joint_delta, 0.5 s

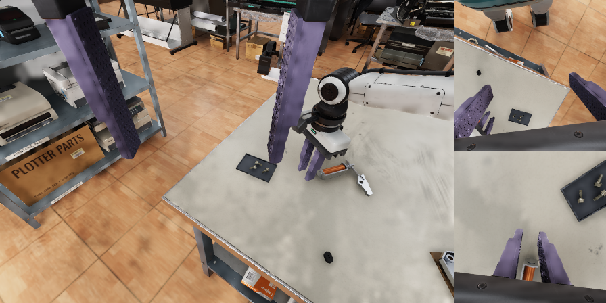R joints 95 29 -111 72 100 -73 -70, 560 -200 835, 0 0 -100, 93 37 0, 26. L joints 120 17 -71 100 -55 109 -86, 304 35 1167, 0 0 -100, 0 100 0, 128. Torso joints 337. Base. Camera 151 4 1309, 71 3 -70, 4 -100 0

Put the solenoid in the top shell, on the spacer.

R472553529411490515378520 L489505494520492487505500 T512 B500500500
